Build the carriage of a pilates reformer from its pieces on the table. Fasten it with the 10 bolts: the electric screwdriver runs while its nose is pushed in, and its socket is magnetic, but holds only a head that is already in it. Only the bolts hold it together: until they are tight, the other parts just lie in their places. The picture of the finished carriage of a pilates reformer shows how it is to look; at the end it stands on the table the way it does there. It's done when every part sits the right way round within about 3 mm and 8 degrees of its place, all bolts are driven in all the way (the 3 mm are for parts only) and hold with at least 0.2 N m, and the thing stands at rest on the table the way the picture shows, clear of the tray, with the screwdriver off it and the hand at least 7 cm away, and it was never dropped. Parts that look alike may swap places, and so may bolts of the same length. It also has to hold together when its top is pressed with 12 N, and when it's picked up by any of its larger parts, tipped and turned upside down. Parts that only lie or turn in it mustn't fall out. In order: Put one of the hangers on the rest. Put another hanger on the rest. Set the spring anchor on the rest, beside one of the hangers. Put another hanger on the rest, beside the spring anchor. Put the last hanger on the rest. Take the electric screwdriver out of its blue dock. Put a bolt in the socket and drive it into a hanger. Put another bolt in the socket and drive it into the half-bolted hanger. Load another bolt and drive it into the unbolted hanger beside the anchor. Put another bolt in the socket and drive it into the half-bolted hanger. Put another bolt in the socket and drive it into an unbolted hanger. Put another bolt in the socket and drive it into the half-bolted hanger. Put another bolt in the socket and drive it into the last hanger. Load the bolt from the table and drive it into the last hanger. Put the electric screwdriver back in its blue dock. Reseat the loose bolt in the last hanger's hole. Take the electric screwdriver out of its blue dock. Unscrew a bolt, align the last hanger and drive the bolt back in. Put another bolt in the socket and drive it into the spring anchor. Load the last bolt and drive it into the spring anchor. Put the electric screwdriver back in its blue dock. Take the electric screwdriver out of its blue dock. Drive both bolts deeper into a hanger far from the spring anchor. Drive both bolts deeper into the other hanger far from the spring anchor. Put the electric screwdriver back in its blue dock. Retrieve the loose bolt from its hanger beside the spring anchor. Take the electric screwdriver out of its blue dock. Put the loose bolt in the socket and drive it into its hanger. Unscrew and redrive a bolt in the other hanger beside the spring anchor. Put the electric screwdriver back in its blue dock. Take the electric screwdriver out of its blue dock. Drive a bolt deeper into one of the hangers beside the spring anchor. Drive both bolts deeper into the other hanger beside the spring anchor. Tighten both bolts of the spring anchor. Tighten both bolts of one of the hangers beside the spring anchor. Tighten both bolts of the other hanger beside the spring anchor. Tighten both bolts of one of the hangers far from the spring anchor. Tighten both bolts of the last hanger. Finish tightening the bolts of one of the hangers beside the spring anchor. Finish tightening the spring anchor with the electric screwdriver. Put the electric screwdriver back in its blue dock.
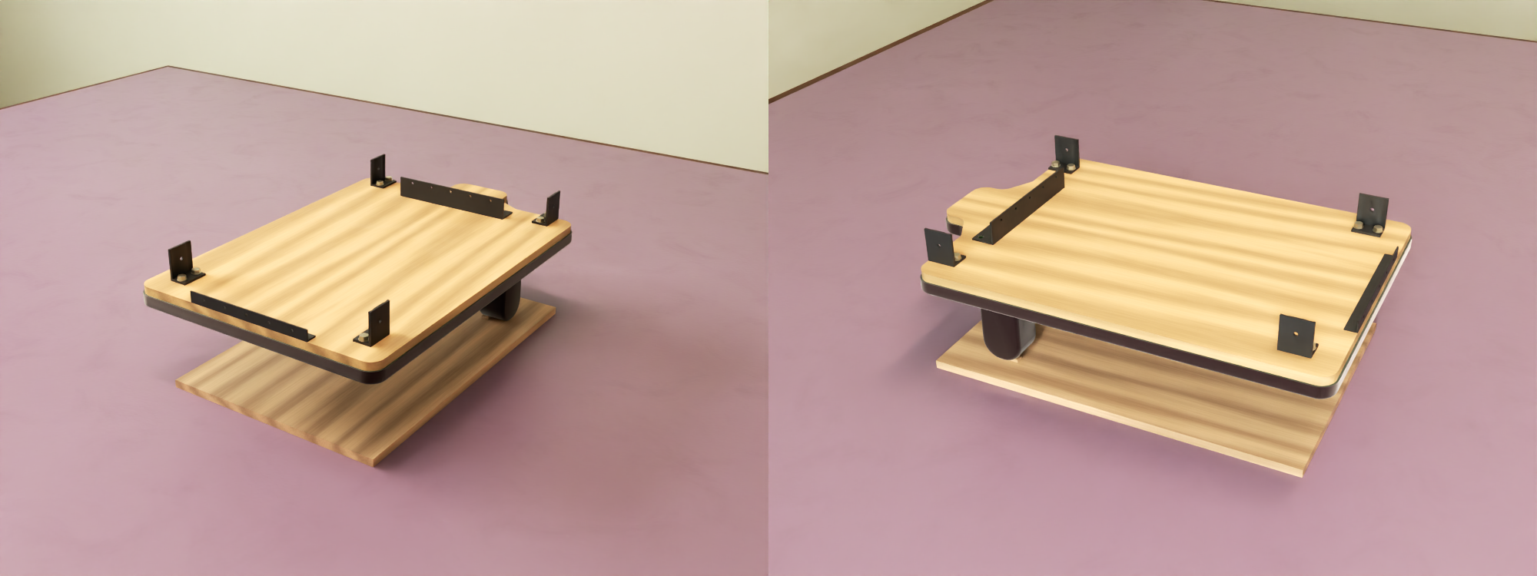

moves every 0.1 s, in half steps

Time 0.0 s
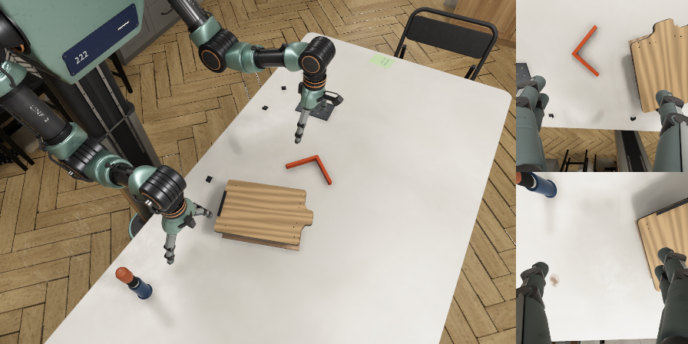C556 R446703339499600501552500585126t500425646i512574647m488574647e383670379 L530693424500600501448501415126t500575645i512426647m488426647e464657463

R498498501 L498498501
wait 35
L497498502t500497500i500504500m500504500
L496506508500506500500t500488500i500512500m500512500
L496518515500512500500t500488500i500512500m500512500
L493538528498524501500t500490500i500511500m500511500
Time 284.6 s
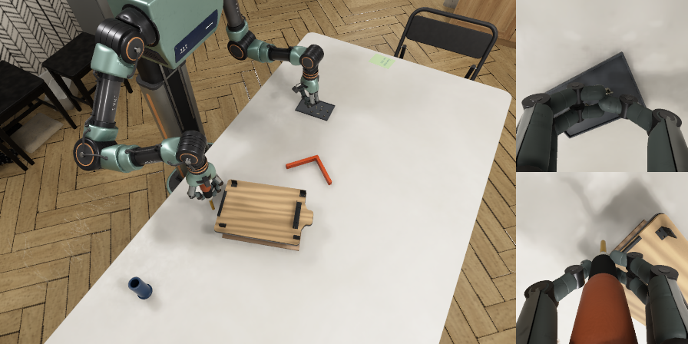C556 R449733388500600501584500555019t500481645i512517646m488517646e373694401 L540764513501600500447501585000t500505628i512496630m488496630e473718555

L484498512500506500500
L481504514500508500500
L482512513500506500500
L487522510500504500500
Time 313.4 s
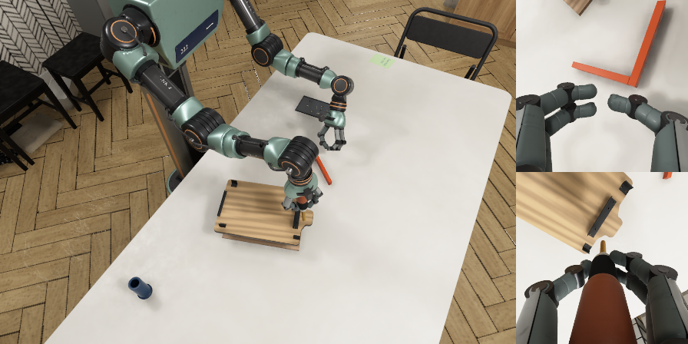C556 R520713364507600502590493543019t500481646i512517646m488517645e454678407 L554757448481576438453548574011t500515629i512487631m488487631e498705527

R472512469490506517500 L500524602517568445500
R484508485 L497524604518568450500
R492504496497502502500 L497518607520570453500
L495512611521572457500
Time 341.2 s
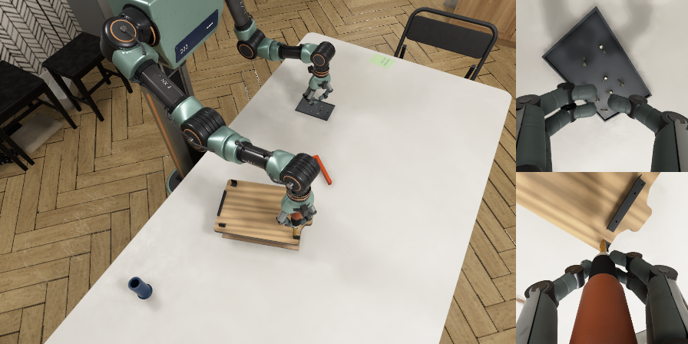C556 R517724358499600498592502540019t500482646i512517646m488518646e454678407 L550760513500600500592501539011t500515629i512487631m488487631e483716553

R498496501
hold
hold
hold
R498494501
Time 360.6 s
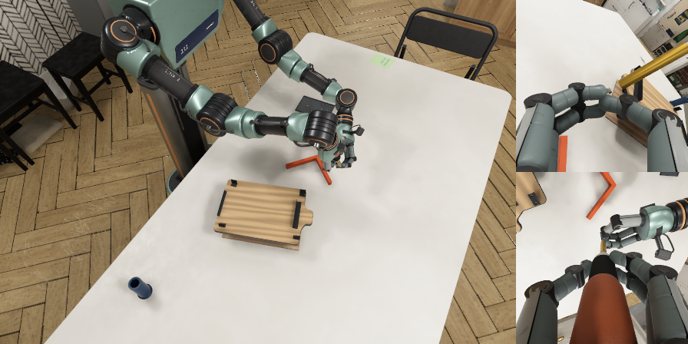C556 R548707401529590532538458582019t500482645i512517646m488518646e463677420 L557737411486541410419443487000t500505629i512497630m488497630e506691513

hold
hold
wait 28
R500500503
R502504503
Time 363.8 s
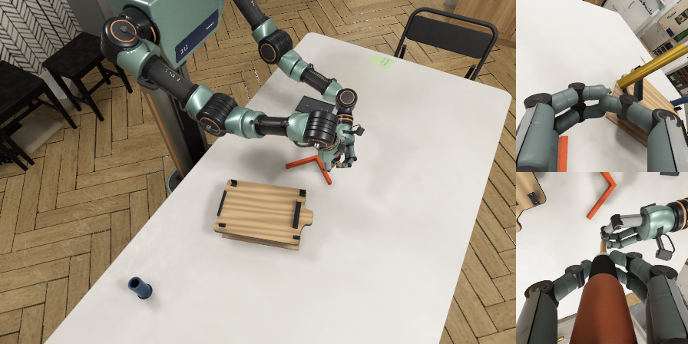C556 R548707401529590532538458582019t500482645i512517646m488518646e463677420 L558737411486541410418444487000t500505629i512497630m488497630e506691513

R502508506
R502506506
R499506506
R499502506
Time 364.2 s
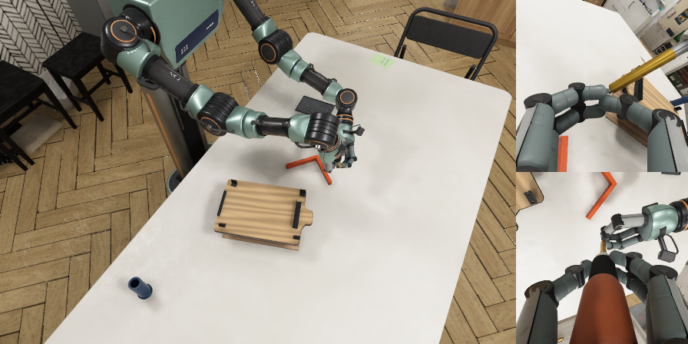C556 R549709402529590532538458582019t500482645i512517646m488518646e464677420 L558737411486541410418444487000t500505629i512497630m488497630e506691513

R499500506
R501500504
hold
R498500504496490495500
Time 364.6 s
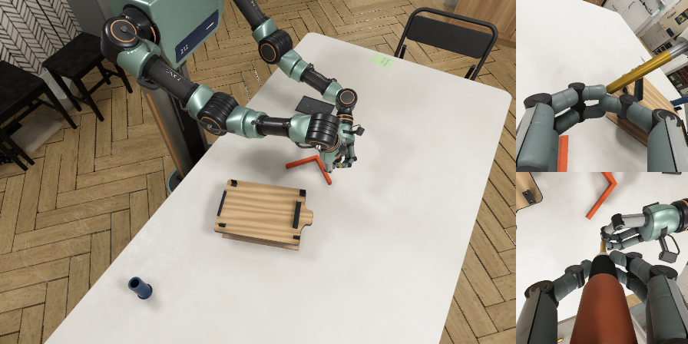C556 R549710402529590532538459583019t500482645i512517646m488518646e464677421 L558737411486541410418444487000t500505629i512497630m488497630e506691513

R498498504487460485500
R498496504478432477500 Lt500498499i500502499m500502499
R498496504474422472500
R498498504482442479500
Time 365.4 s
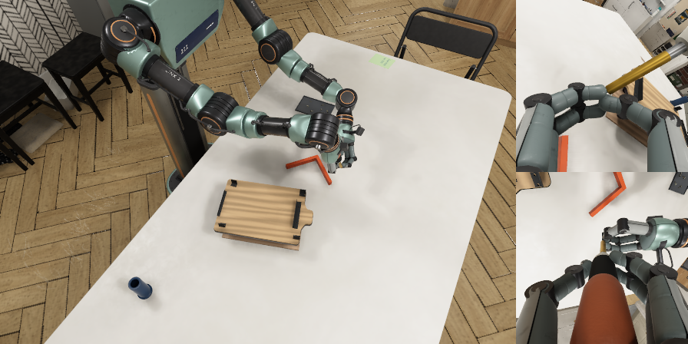C556 R549710402529590532526461588019t500482645i512517646m488518646e464678421 L558737411486541410418444487000t500505629i512496630m488497630e506691513

R496498505529582529500
R496498505529582529500
R498496504527580527500
R498496504520558520500
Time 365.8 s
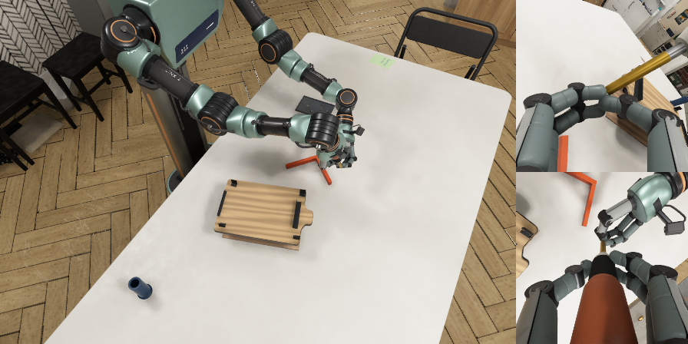C556 R549710402530590532575457550019t500482645i512516646m488518646e464678421 L558737411486541410418444487000t500505629i512496630m488497630e506691513

R497498502500502500500
R497498502484450482500
R497498502474424472500
R498496501477428475500
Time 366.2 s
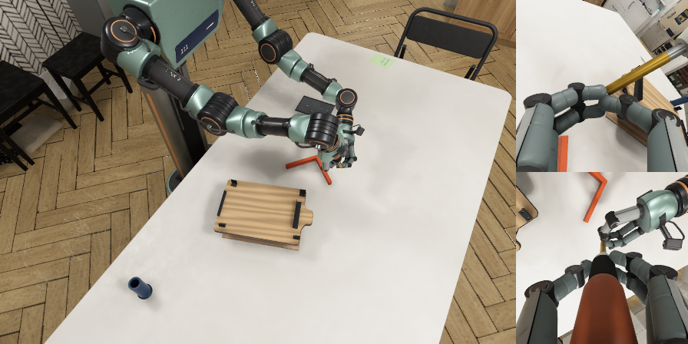C556 R549710402530590532550457575019t500482645i512517646m488518646e463678421 L558737411486541410418444487000t500505629i512496630m488497630e506691513

R498494501487458485500
R497492500495484494500
R496492501
R496492501
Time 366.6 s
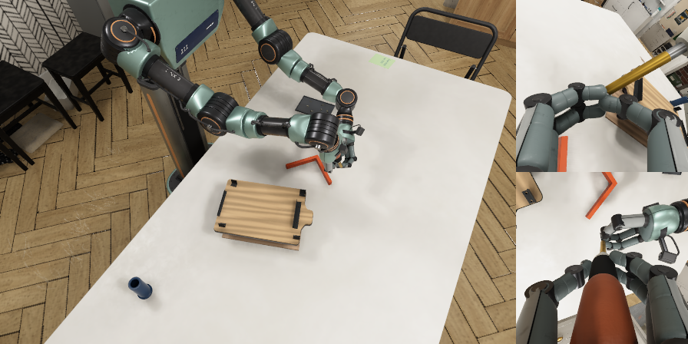C556 R549710402529590532538458583019t500482645i512516646m488518646e464678421 L558737411486541410418444487000t500505629i512497630m488497630e506691513

hold
hold
hold
hold
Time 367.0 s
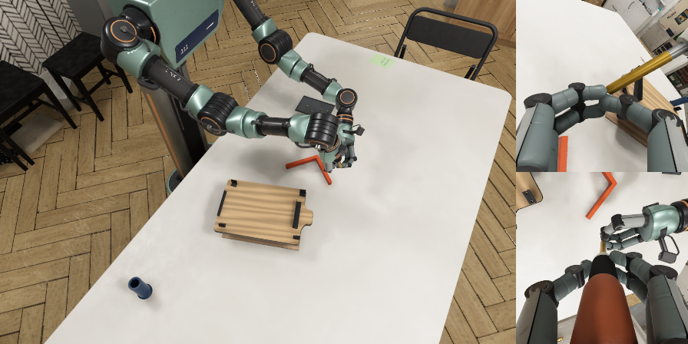C556 R549710402529590532538458583019t500482645i512517646m488518646e463678421 L558737411486541410418444487000t500505629i512497630m488497630e506691513

hold
hold
hold
hold
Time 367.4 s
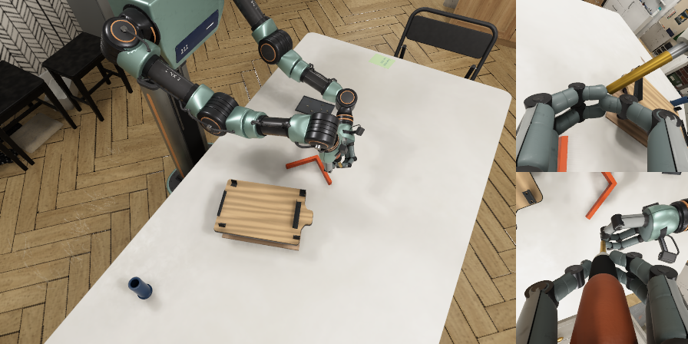C556 R549710402529590532538458583019t500482645i512517646m488518646e464678421 L558737411486541410418444487000t500505629i512497630m488497630e506691513

hold
hold
hold
hold
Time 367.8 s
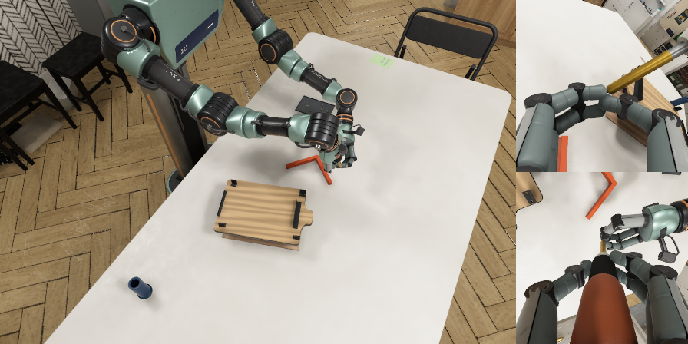C556 R549710402529590532538458583019t500482645i512517646m488518646e464678421 L558737411486541410418444487000t500505629i512497630m488497630e506691513

R497494502
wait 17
Ri500476490
hold
hold
hold
Ri500476489
hold
hold
hold
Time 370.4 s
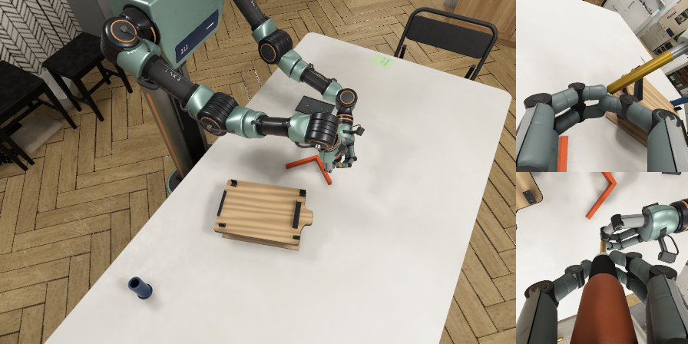C556 R549710402529590532538458583019t500482646i512517647m488518646e463678421 L558737411486541410418444487000t500505629i512497630m488497630e506691513

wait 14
Lt500500499i500499500m500499500
L497498502t500505500i500494500m500494500
Lt500509501i500490501m500490501
Li500490501
hold
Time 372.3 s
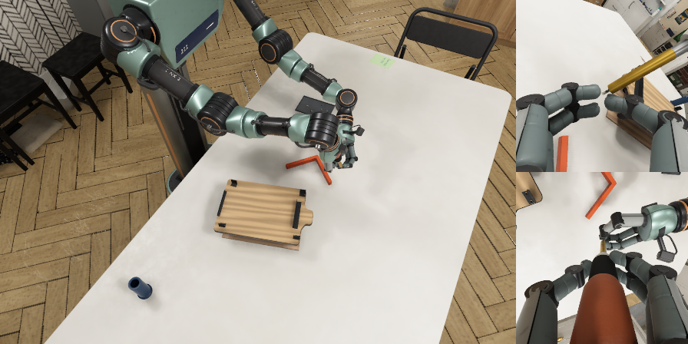C556 R549709402530590532538458583019t500482645i512517647m488518646e464678421 L558738411486541410418444487007t500513630i512489631m488489631e506691513

Li500498500
hold
hold
R494492499 L496500511503500500500
R492488493498500501500 L492508523507500502500
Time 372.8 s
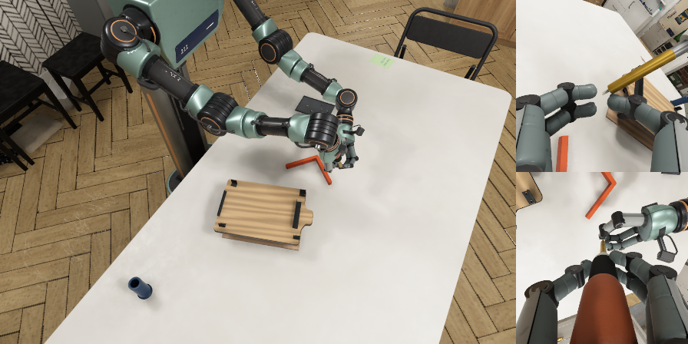C556 R549709402530590532538458582019t500482645i512517647m488518646e463678421 L558738412486542410419444487011t500514630i512487631m488487631e506692513

R486484481496504505500 L490520544512500506500
R479484465493506508500 L490528564519500509500
R467488445490512513500 L492536583524500509500
R458494427485516516500 L491542596530498510500
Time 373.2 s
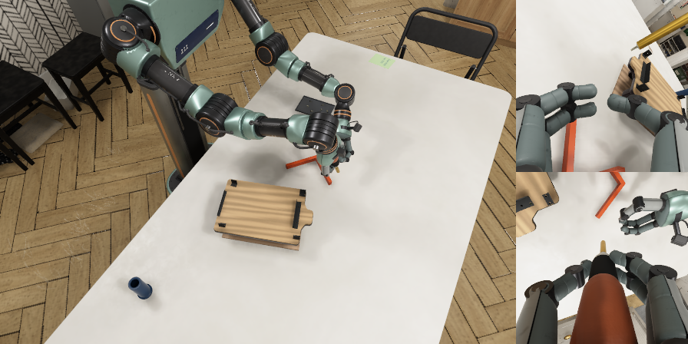C556 R545707395526593527544464582019t500482645i512517647m488518646e463676418 L556744424484552416421442479011t500514630i512487631m488487631e502698519

R452498418483518520500 L489540600531496512500
R446502413481518521500 L489538600534494512500
R444508417483520520500 L485534598534492509500
R441514417483520520500 L482532600536490508500
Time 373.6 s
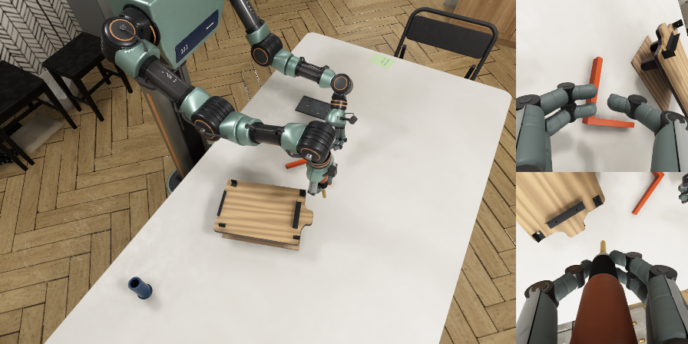C556 R535709377515598513558481579019t500482645i512517647m488518646e461673412 L555753444482569429427443462011t500514630i512487631m488487631e497706528

R439518421483520520500 L479528603536486508500
R442518428484518519500 L482524600536484508500
R451518444487514517500 L482520600536482505500
R462516459490510513500 L482514603538482504500
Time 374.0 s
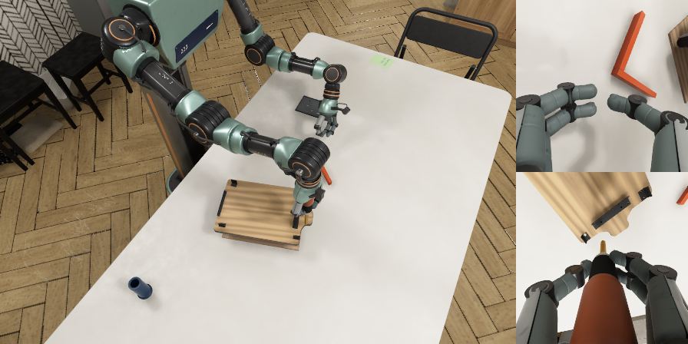C556 R523713361502600501569497572019t500482645i512517647m488518646e458672407 L551758465486584447436452441011t500514630i512487631m488487631e490712538

R475512476493506508500 L480508604538480504500
R487506490495504504500 L478504605537476503500
R496500498 L478498605536474501500
L478494608534474499500
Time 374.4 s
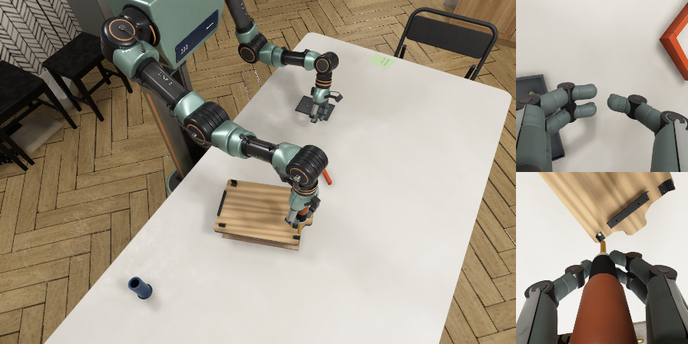C556 R520716357498600498572503570019t500482645i512517647m488518646e458672406 L547760488491595469448469420011t500514630i512487631m488487631e484715547

L477494607534472499500
L471498606535470497500
L473500592532472496500
R497496502 L477502579529474496500
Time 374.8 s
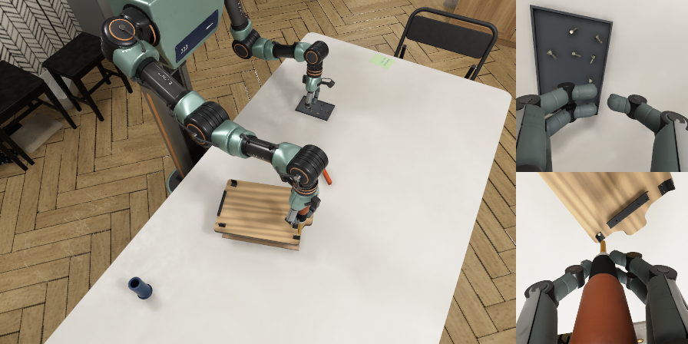C556 R520716358498600498572503570019t500482645i512517647m488518646e458672406 L542760509498600491466490406011t500514630i512487631m488487631e477717557

L484502559520480497500
L488504541513488498500
L494500522506494498500
hold
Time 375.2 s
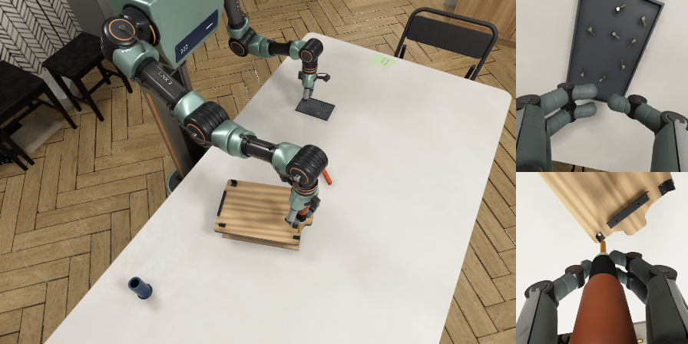C556 R520716358499600498572503570019t500482645i512517647m488518646e458672406 L540760518500600501476501403011t500514630i512487631m488487631e474717561

L498498501
hold
hold
hold
hold
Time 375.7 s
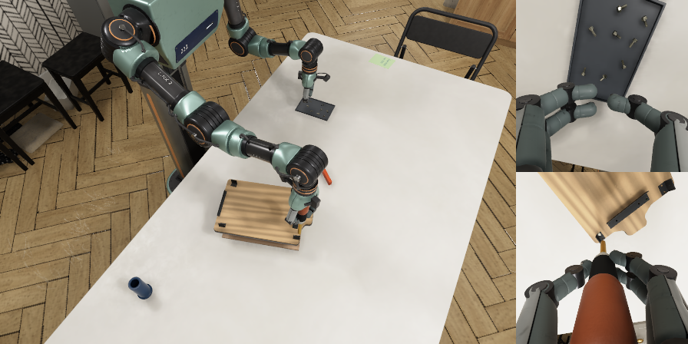C556 R520716358499600498572503570019t500482645i512517647m488518646e458672406 L540760518500600501476501403011t500514630i512487631m488487631e473717560

hold
hold
hold
hold
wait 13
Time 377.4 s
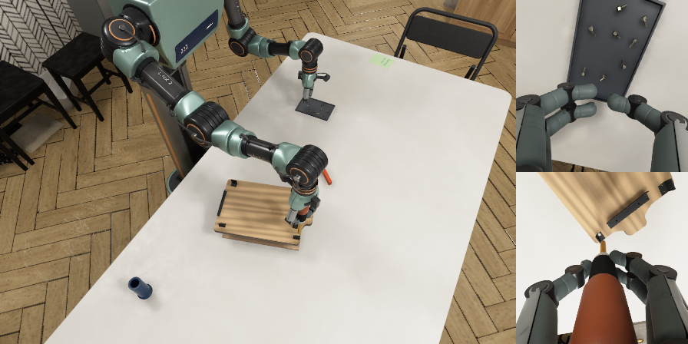C556 R520716358499600498572503570019t500482645i512517647m488518646e458672406 L540760518500600501476501403011t500514630i512487631m488487631e474717560

hold
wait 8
R497498502
R497502502
R495508504
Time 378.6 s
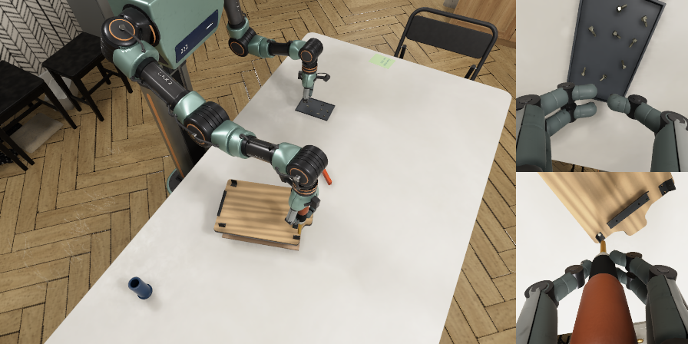C556 R520716358499600498572503570019t500482645i512517647m488518646e458672406 L540760518500600501476501403011t500514630i512487631m488487631e474717560

R495514504
R497514502
R500510503
R501504504
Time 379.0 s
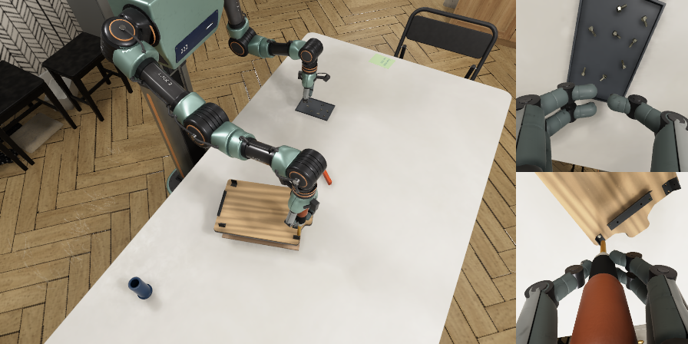C556 R520720358499600498572503570019t500482645i512517647m488518646e457673407 L540760518500600501476501403011t500514630i512487631m488487631e474717560

R498500504
hold
hold
R497496502
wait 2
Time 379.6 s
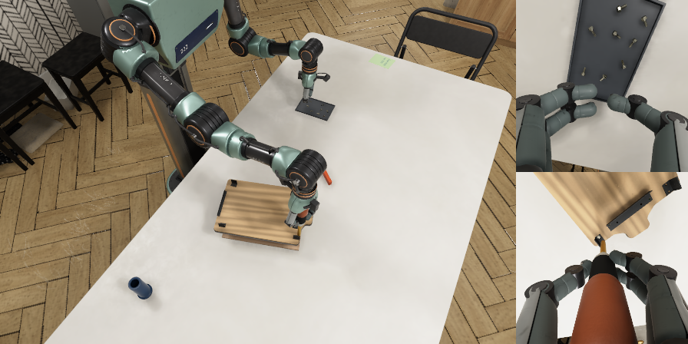C556 R520720358499600498572503570019t500482645i512517647m488518646e457674407 L540760518500600501476501403011t500514630i512487631m488487631e474717560

hold
hold
hold
Ri500475488
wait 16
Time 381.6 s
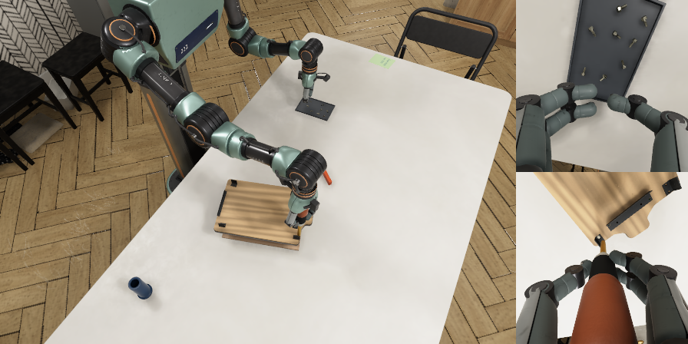C556 R520720358499600498572503570019t500482645i512516646m488518646e457674407 L540760518500600501476501403011t500514630i512487631m488487631e474717560

hold
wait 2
R497498500
R497500500
R497500500
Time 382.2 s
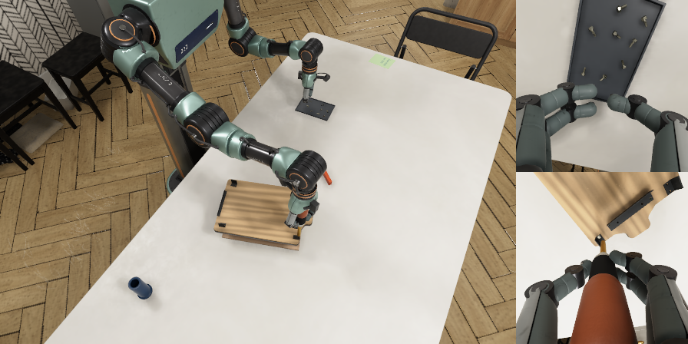C556 R520721358498600498572503570019t500482645i512516646m488518646e457673407 L540760518500600501476501403011t500514630i512487631m488487631e474717560

R498500501
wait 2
R497496502
R497498502
hold
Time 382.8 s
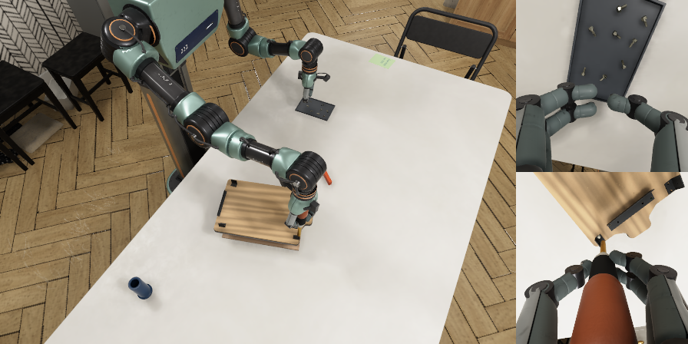C556 R520722357499600498572503570019t500482645i512516646m488518646e457673407 L540760518500600501476501403011t500514630i512487631m488487631e474717560

hold
R498498501
hold
hold
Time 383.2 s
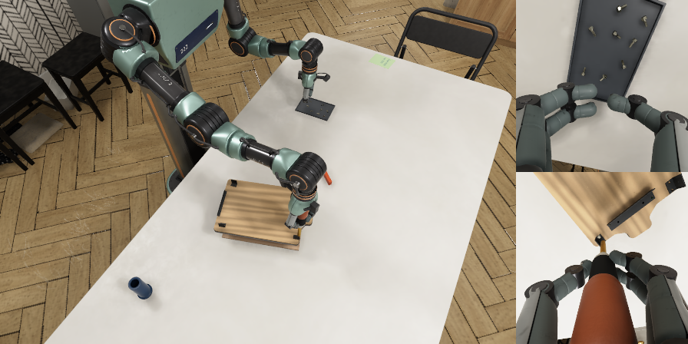C556 R520722357498600498572503570019t500482645i512516646m488518646e457673407 L540760518500600501476501403011t500514630i512487631m488487631e474717560

hold
R497496502
R497498502
hold
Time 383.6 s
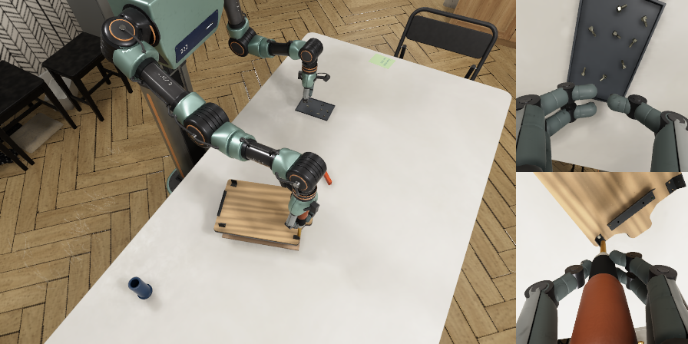C556 R520722357498600498572503570019t500482645i512516646m488518646e457673407 L540760518500600501476501403011t500514630i512487631m488487631e474717560

hold
hold
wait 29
R497494502
hold
